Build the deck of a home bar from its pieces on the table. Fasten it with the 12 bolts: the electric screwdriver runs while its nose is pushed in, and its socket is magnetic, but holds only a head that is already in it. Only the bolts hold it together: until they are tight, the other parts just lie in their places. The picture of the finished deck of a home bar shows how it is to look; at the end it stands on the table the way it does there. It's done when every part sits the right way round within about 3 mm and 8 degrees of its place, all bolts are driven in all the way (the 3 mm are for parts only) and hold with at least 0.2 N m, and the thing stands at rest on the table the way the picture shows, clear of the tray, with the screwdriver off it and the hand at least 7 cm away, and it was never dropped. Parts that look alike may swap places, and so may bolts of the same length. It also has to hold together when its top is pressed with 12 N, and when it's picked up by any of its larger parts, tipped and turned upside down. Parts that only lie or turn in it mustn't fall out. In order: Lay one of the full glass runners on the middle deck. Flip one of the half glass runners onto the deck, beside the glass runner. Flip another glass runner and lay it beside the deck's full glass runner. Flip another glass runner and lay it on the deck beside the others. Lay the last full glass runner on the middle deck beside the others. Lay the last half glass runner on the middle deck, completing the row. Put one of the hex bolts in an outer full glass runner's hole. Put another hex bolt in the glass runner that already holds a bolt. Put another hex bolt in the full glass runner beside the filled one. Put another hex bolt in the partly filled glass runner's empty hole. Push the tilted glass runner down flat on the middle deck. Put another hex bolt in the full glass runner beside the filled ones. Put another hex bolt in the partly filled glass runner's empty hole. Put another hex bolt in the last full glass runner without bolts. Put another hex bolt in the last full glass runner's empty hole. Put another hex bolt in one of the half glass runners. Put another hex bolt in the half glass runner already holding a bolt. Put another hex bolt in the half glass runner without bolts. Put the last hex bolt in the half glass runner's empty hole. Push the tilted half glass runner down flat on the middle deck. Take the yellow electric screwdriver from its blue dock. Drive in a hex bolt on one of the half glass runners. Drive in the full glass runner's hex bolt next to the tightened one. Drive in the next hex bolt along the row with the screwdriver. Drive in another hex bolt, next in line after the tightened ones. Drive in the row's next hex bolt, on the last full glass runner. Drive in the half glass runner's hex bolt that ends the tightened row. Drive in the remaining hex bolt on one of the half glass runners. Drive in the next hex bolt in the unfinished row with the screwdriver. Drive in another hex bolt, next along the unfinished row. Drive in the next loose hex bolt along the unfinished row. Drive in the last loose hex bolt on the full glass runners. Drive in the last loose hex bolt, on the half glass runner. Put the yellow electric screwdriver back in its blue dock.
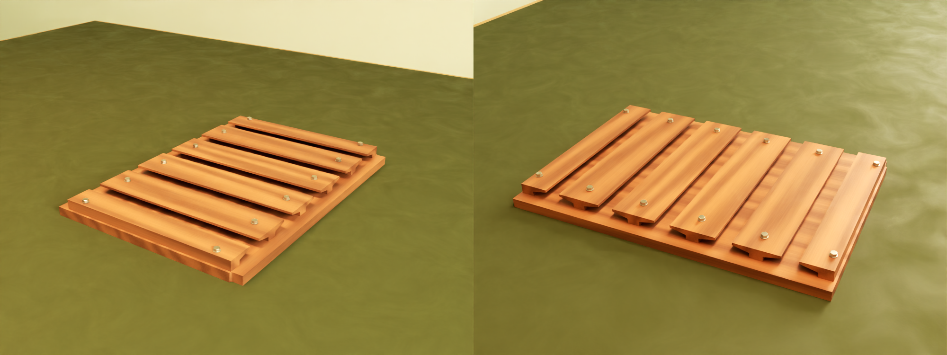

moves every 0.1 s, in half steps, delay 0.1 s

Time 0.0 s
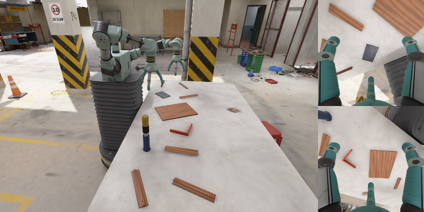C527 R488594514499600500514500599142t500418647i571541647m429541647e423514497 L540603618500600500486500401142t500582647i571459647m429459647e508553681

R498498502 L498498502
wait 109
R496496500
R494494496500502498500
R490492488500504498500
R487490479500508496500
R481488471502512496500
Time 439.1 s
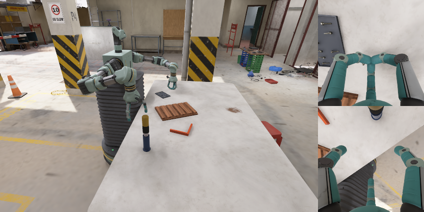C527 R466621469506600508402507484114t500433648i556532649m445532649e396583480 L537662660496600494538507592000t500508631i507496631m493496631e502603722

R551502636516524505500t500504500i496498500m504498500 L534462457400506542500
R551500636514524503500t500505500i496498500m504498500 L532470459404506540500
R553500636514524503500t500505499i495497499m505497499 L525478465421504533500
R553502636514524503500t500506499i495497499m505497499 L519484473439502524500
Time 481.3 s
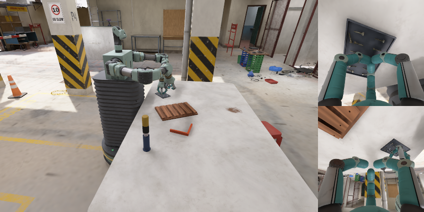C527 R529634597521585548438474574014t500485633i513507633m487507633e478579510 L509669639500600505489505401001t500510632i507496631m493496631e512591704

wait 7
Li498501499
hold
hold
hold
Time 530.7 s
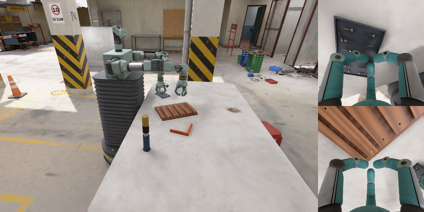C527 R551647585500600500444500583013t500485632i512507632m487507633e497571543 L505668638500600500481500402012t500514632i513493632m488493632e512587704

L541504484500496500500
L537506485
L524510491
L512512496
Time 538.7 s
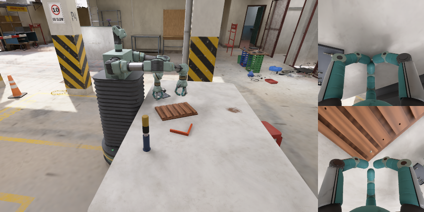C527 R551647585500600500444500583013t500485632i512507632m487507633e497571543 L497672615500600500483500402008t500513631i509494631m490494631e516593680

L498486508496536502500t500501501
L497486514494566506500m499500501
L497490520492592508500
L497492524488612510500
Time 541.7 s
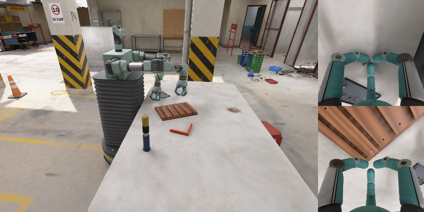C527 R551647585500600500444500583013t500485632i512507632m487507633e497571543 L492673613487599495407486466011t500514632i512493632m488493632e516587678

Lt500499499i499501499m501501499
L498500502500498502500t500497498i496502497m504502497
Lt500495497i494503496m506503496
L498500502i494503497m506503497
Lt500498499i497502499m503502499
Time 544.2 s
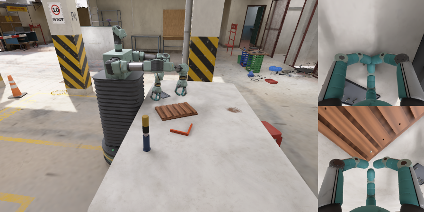C527 R551647585500600500444500583013t500485632i512507632m487507633e497571543 L492673613486599495408486464000t500508631i507497631m493497631e516587678

L500468500498498500500
L500452500498488502500
L504442498500474504500t500498499
L506444494500450510500
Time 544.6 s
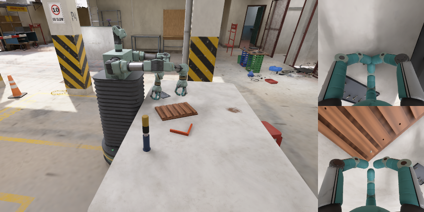C527 R551647585500600500444500583013t500485632i512507632m487507633e497571543 L492670613486599494408485463000t500509631i507497631m493497631e516585679

L512450490499426514500
L515462485499404520500
L517474481501386524500
L519482479503378528500
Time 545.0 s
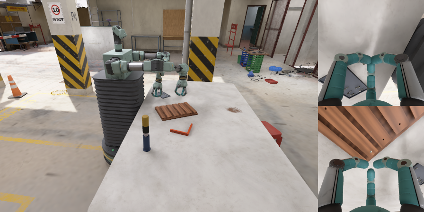C527 R551647585500600500444500583013t500485632i512507632m487507633e497571543 L494662611483598489425480436000t500508631i507497631m493496631e516584684

L521488479503374530500
L521490479505374536500
L523490479506374540500
L521490479506374544500
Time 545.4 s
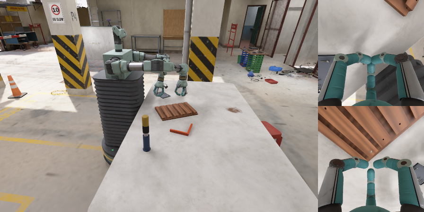C527 R551647585500600500444500583013t500485632i512507632m487507633e497571543 L497660608479595478482474405000t500508631i507497631m493496631e515591689

L521490479508376548500
R490494500502500498500 L521490479508378550500
R480490499506500496500 L521490479510380554500
R460480500514500493500 L521490479512382560500
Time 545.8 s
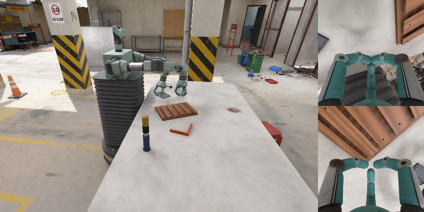C527 R550647585500600500444500583013t500485632i512507632m487507633e497571543 L501658604474590466549482415000t500508631i507497631m493496631e513600694

R442472502522500489500 L517490479514384565500
R418460503531500485500e450492392 L517490477515386569500
R400452504537500483500 L517490477515388571500
R384446506543500482500 L521490477517390573500
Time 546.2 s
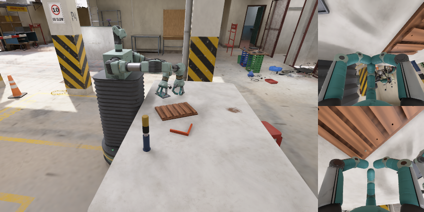C527 R544644586505599509444495583013t500485632i512507632m487507633e492570532 L504657600470584454591510459000t500508631i507497631m493496631e510608697

R376444507545500480500 L521492479517392577500
R376446509545500480500 L523492479519396581500
R380448509545500480500 L521490479519400585500
R395462514541500482500 L521490481519408581500
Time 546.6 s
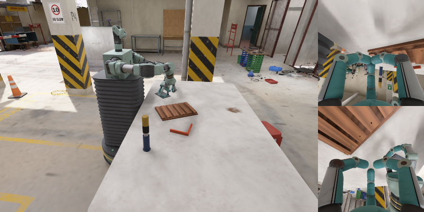C527 R527636587516594530443484581013t500485632i512507632m487507633e479571511 L507656597468576444587548515000t500508631i507497631m493496631e507616697

R413476517535500485500 L519492483517416575500
R439496522526500489500 L515494487514434561500
R463512525518500493500 L510494490510450544500
R481520523 L506494494507470528500
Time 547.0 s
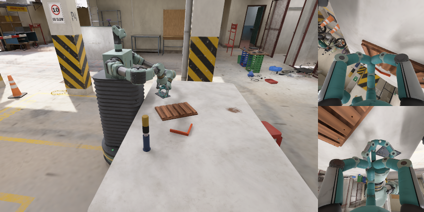C527 R513632590524585547441474577013t500485632i512507632m487507633e468577500 L510655593466568435546572552000t500508631i507497631m493496631e504622696

R493520520e508516506
R497514514
hold
L498498502500498500500
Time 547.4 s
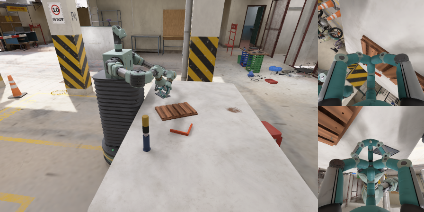C527 R511635593525582551441471575013t500485632i512507632m487507633e467580499 L511654592466566433529575559000t500508631i507497631m493496631e503624696

hold
hold
hold
hold
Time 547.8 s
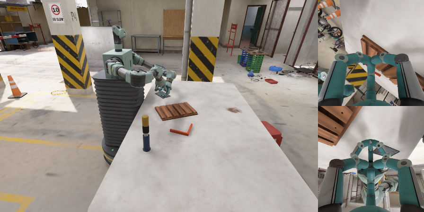C527 R511635593525582551441471575013t500485632i512507632m487507633e468580499 L511654593467566433529575559000t500508631i507497631m493496631e503624696

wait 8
R496506498
R494518492
R491538484
R489554480500498500500
R491560484
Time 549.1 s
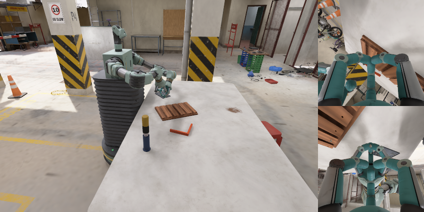C527 R511639592525582551441471575013t500485632i512507632m487507633e467582499 L511654593467566433529575559000t500508631i507497631m493496631e503624696

R494558492
R500550502
R504540508
R504528512
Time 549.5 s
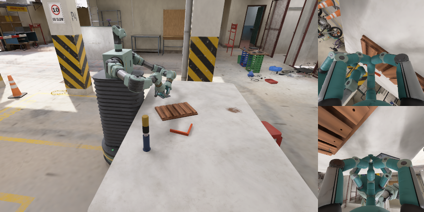C527 R510648590525582552440471575013t500485632i512507632m487507633e465588498 L511654592467566433529575559000t500508631i507497631m493496631e503624696

R504520512
hold
R500506506
Re506496504
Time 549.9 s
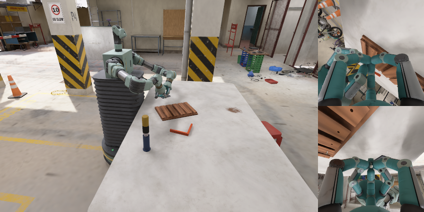C527 R511651592525582551440471575013t500485632i512507632m487507633e466591499 L511654593467566433529575559000t500508631i507497631m493496631e503624696

hold
hold
hold
Rm499501500
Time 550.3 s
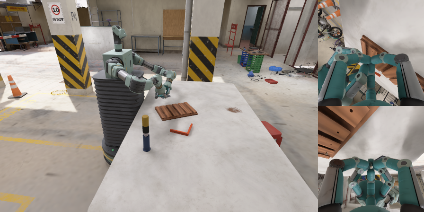C527 R511652592525582551440471575013t500485632i512507632m487507633e466590499 L511654593467566433529575559000t500508631i507497631m493496631e503624696

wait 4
R498498504
hold
hold
hold
Rm501500500
hold
hold
hold
Ri501501500
Ri499500500m500499500
Rt500502499i497498498m503498498
Rt500505497i493496496m506496496
Rt500507496i491495494m509495494
